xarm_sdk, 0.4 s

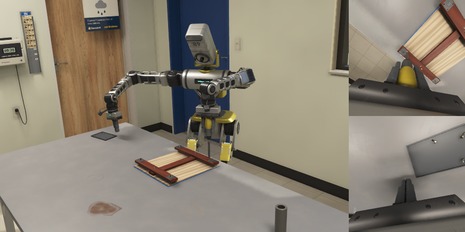R 336 -510 812, 0 13 -99, -40 -91 -12, 2. L 590 176 953, 1 0 -100, 0 -100 0, 34. Base. Camera 2179 681 1529, -88 -38 -29, -38 92 -5
right.set_servo_cartesian([335.7, -510.2, 812.0, -173.3, 2.9, -23.6])
right.set_gripper_position(12)
left.set_servo_cartesian([590.2, 176.4, 953.4, 179.9, -0.7, 0.0])
left.set_gripper_position(264)
base.move(0.0, 0.0, 0.0)

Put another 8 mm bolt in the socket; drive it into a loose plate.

right.set_servo_cartesian([355.6, -413.9, 821.3, -159.3, 0.7, -2.0])
right.set_gripper_position(0)
left.set_servo_cartesian([558.6, 140.0, 991.6, 179.8, -0.6, 0.0])
left.set_gripper_position(0)
